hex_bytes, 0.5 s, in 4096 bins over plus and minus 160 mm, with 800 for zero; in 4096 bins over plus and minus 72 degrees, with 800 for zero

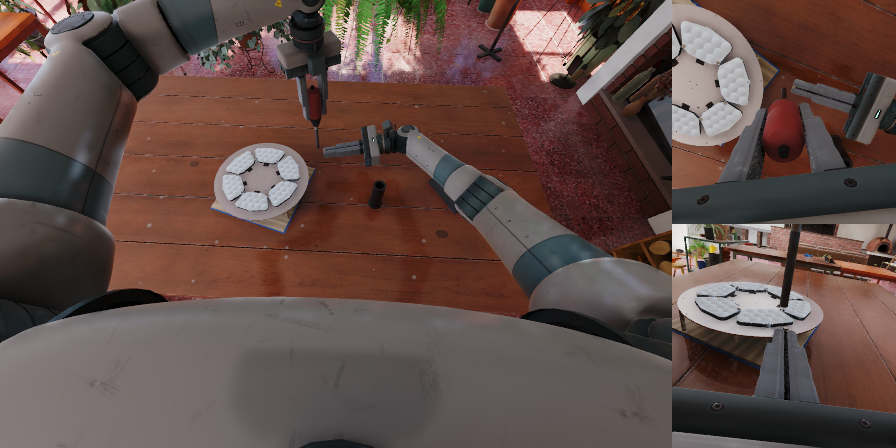R -29 616 556, -98 17 -5, -5 0 100, 2. L -57 449 548, 0 100 0, 89 0 45, 36. Base. Camera 712, 0 90 43, 100 0 0

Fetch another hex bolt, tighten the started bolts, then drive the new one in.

800800800800800800FFF808834840800800800FF9800800800
